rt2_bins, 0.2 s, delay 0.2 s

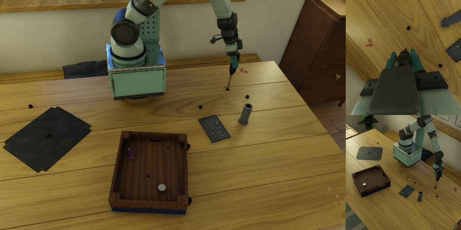R 47 485 180, 15 33 -93, 91 -43 0, 38. Camera 1063 -76 973, -66 17 -73, 20 98 5

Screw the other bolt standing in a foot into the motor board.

0 128 129 127 128 128 128 179
